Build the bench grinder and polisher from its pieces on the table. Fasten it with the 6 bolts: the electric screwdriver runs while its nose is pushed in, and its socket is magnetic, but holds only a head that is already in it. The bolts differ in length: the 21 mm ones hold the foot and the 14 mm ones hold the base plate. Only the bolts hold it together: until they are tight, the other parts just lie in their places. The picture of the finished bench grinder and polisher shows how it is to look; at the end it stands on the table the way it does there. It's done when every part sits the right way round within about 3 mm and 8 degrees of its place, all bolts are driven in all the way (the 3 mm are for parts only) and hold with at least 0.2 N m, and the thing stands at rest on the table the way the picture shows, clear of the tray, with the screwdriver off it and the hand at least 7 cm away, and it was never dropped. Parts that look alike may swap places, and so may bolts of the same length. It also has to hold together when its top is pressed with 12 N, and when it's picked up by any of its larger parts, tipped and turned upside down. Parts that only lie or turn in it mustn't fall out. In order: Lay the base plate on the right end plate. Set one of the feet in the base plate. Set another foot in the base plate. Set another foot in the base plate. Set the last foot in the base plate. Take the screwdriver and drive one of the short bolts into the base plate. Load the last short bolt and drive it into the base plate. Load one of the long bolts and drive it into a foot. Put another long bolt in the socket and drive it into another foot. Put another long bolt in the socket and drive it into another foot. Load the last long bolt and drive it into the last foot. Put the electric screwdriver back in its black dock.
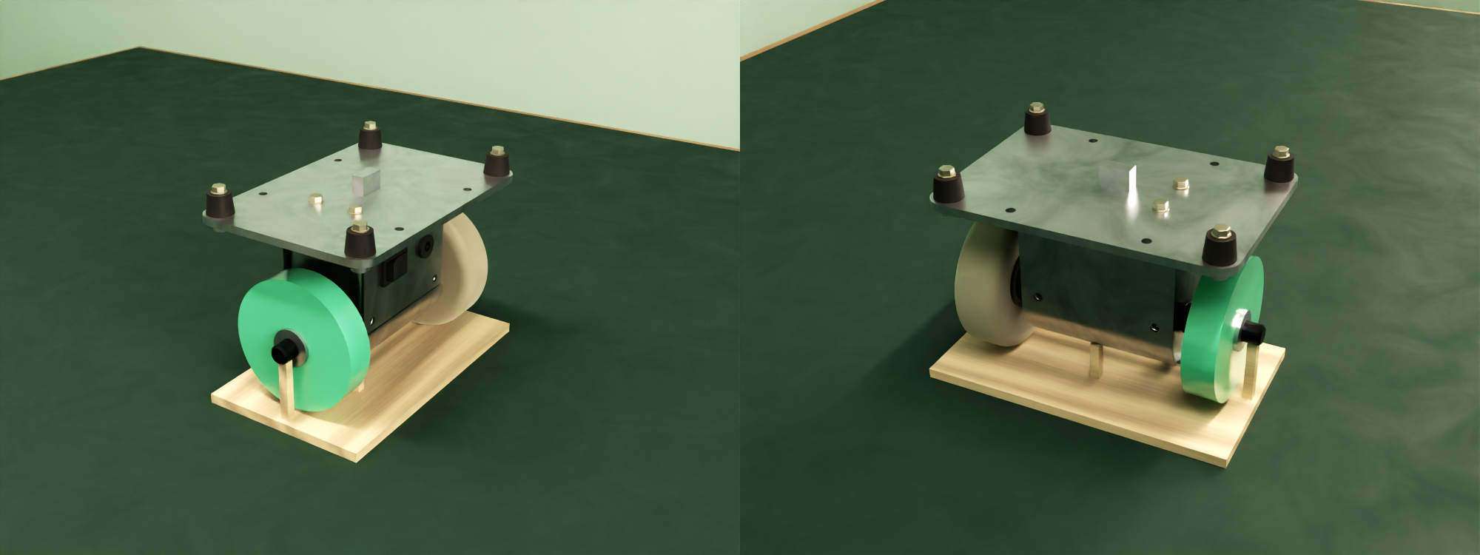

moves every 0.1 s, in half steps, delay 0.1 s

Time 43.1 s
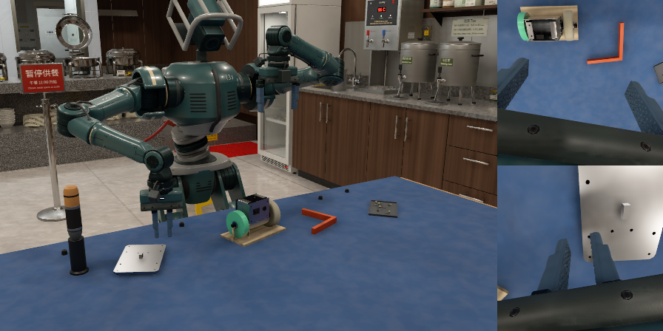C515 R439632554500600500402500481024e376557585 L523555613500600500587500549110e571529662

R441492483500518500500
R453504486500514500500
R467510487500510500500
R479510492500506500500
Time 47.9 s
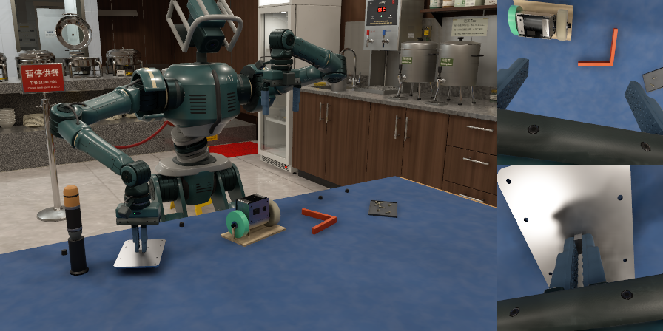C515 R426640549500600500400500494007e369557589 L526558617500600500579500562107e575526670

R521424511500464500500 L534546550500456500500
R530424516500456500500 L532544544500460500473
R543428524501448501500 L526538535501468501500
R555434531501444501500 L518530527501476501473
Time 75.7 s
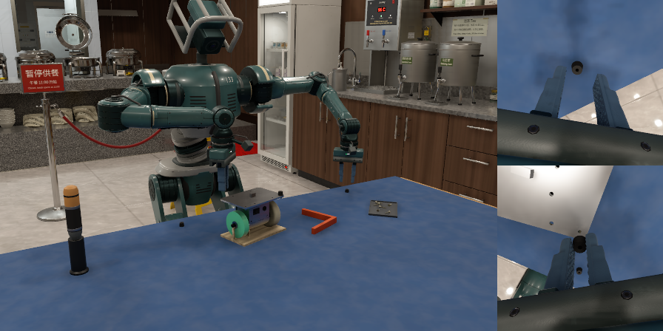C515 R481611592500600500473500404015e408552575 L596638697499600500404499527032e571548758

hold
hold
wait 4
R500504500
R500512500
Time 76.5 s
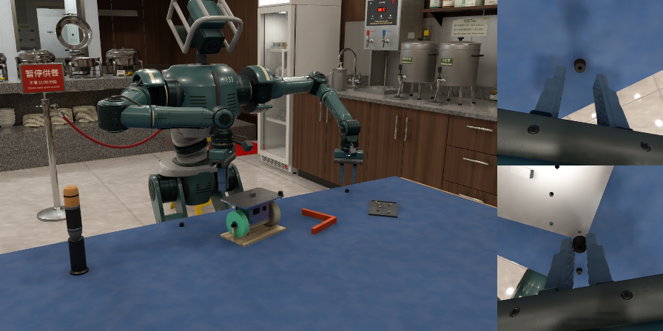C515 R481611592500600500473500404015e408552575 L597639698499600500404499527032e571548758

R501520501 L500502500
R501524501
R501522501
R501518501
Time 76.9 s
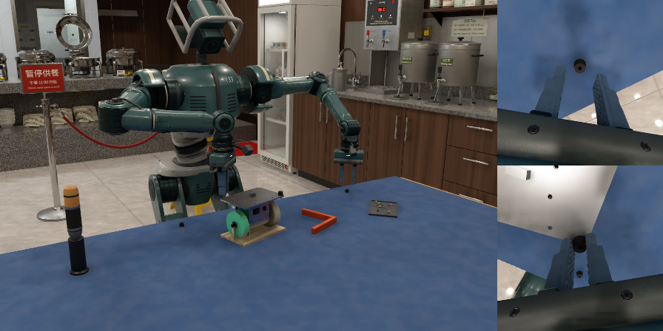C515 R481615592500600500473500404015e408554575 L597640698499600500404499527032e571548758

R500512500
hold
R499502499
hold
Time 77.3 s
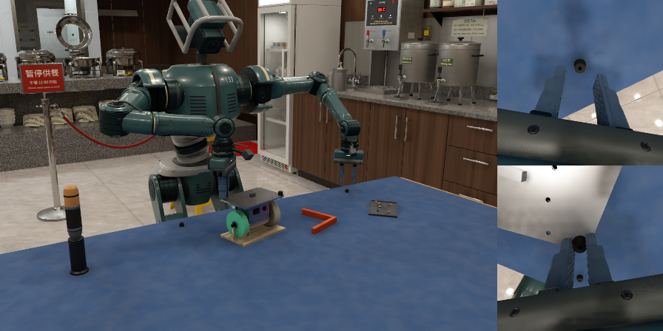C515 R481618592500600500473500404015e408555575 L597640698499600500404499527032e571548758

R500500500
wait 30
L500502500500500500497
L500510500
L500520500500500500497
L501528499
L500530500
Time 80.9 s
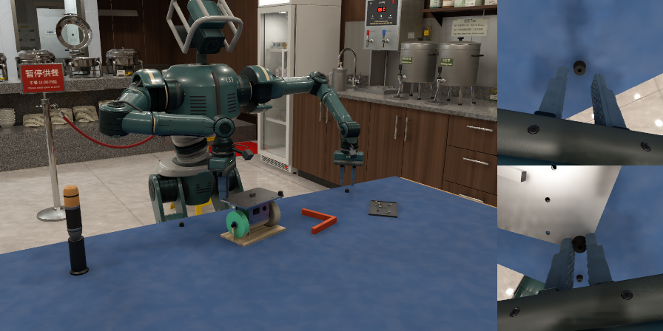C515 R481618592500600500473500404015e408555575 L597642698499600500404499527028e572548757

L499524499
L499516499
L500510500
L500506500500500500503
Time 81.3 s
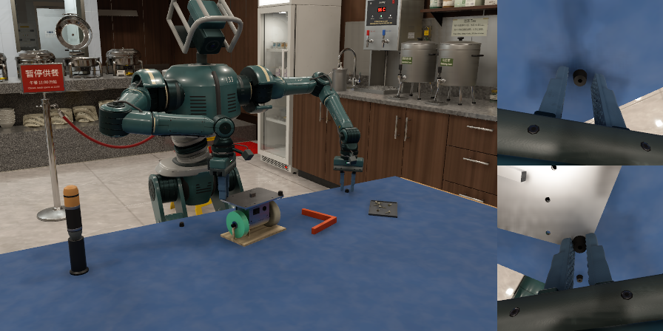C515 R481618592500600500473500404015e408555575 L597647698499600500404499527028e574548755

hold
L500500500500500500497
hold
L500500500500500500497
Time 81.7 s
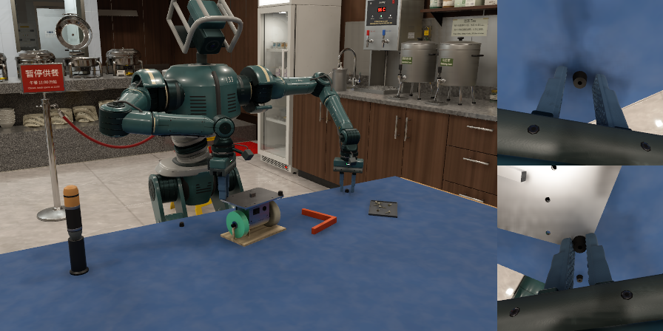C515 R481618592500600500473500404015e408555575 L597648698499600500404499527028e575548754

hold
L500500500500500500497
hold
L500500500500500500497
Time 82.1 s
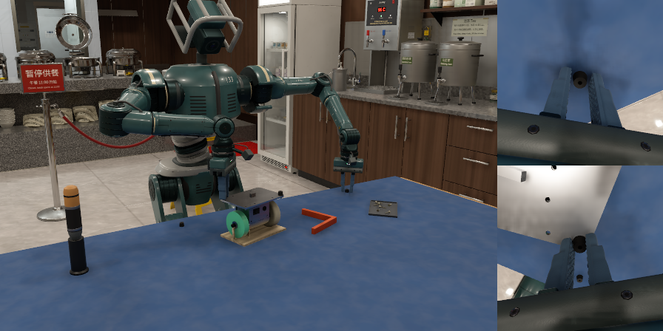C515 R481618592500600500473500404015e408555575 L597648698499600500404499527022e575548754

hold
L500500500500500500497
hold
L500500500500500500497
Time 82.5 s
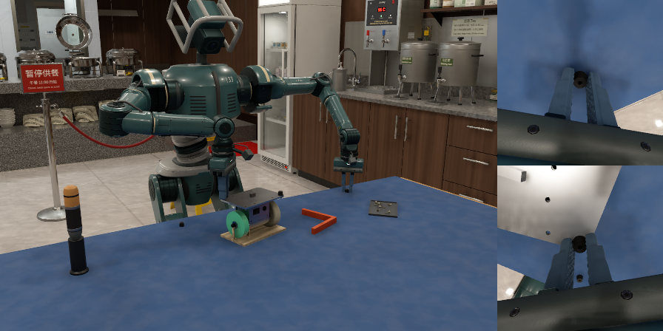C515 R481618592500600500473500404015e408555575 L597648698499600500404499527016e575548754

hold
hold
hold
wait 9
R500500500500500500511
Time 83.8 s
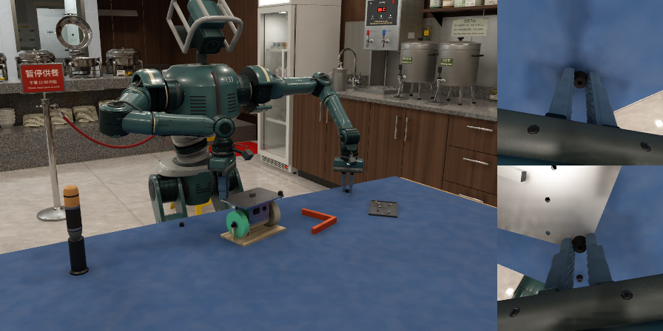C515 R481618592500600500473500404015e408555575 L597648698499600500404500527015e574548754

hold
hold
hold
R500498500 L500498500
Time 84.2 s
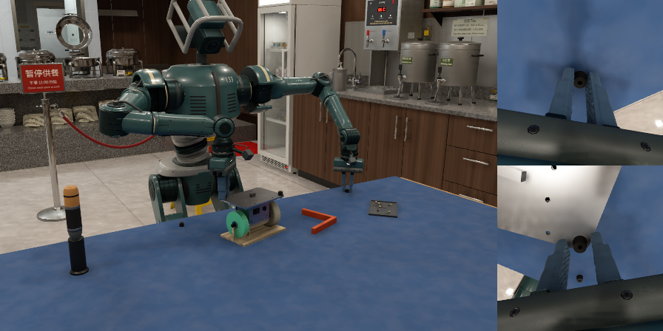C515 R481618592500600500473500404026e408555575 L597648698499600500404500527015e574548754

R499492499 L499490499
R497482497500500500503 L493480493
R493470495 L484468485
R485460486500500500504 L473458476
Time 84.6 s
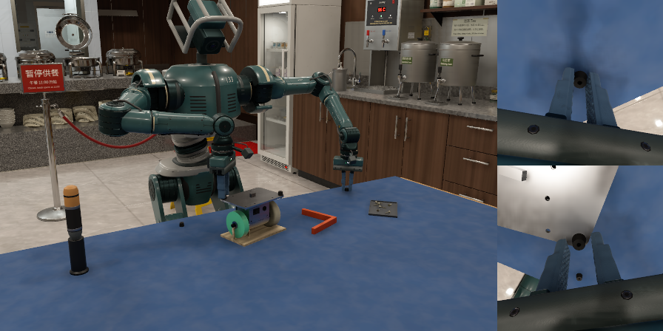C515 R481616591500600500473500404026e408554575 L596646697499600500404499527015e574548755

R472454474 L460450464
R458456462 L446448452
R446464452 L437454444
R439476444 L431458441
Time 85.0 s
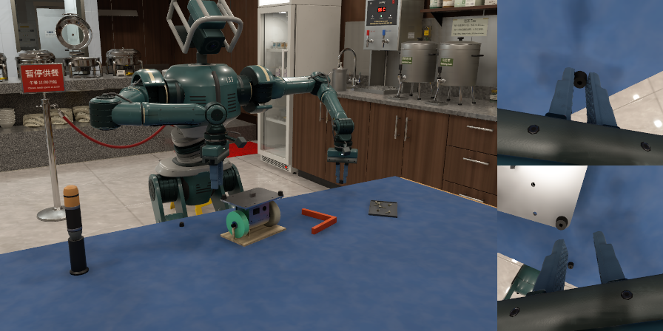C515 R475607586500600500473500404030e401550576 L588635689500600500404500527015e573548756

R432490442 L430460437
R435502445 L429462435
R447510453 L429466435
R461512465 L429470435
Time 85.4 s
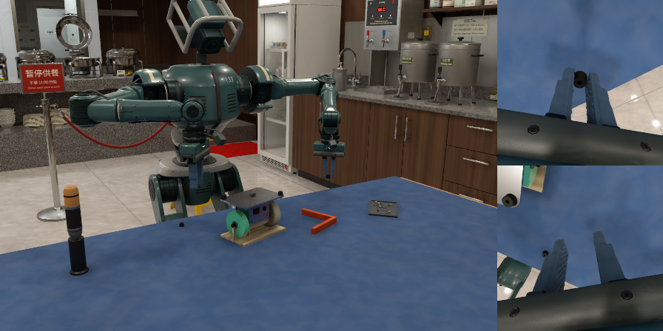C515 R461604574500600501473501404030e386549579 L572626675500600500404500527015e579549747

R474512477 L424472433e535504410
R487510488499500501500 L422472433
L422470430
L422470430e515496379
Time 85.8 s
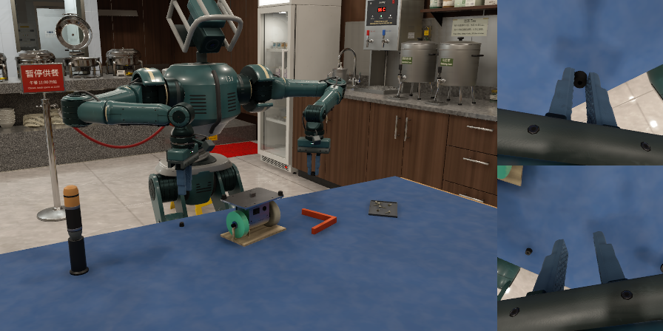C515 R455606568500600500474500404030e381549581 L556620661500600500404500527015e586551728

R500498500 L423470429
L423472429
L423478429
L422480430
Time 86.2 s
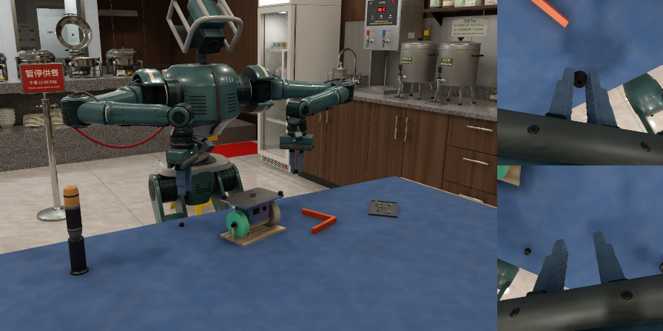C515 R455606568500600500474500404030e381550581 L539613645500600501404500527015e588550701

L422480430e462490386
L423486432
L426496435
L432504442
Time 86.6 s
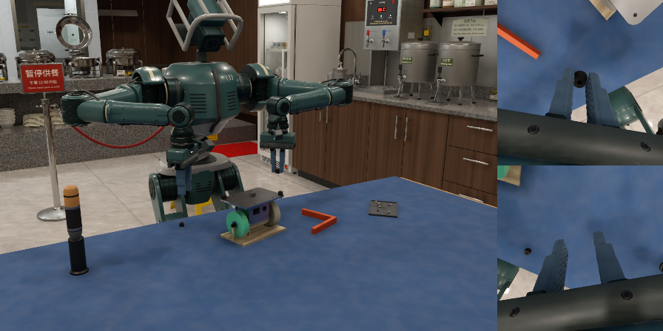C515 R455606568500600500474500404030e381549581 L522609629500600501404500527015e581548675

L446506452
R500500500 L461508465
L474510477
L485508486
